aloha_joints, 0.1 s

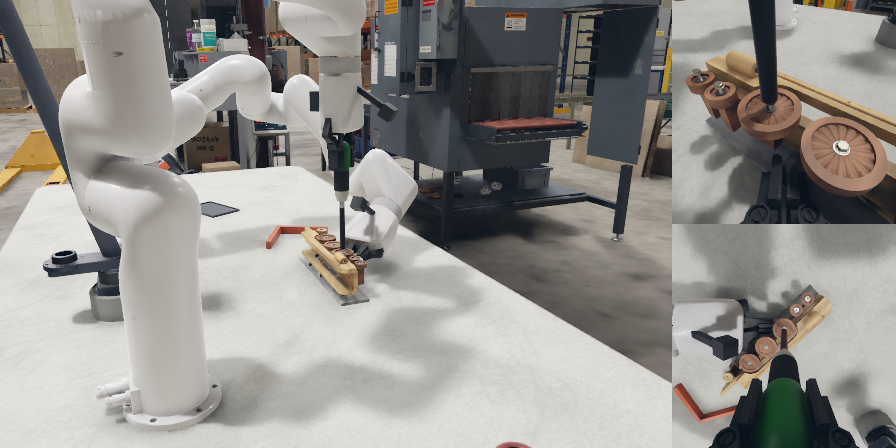R joints 26 -4 12 116 0 68 85, 414 -43 1019, 1 0 -100, -72 -69 0, 34. L joints -9 62 39 88 21 76 -131, 443 -11 790, -72 -55 -41, -61 80 0, 3. Camera 37 -1019 1201, 34 90 -29, 94 -35 -1
[-0.153, 1.082, 0.680, 1.544, 0.362, 1.327, -2.280, 0.03, 0.462, -0.068, 0.217, 2.026, 0.008, 1.180, 1.479, 0.38]

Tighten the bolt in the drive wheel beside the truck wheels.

[-0.152, 1.085, 0.676, 1.551, 0.359, 1.315, -2.285, 0.07, 0.461, -0.067, 0.217, 2.029, 0.008, 1.177, 1.479, 0.00]
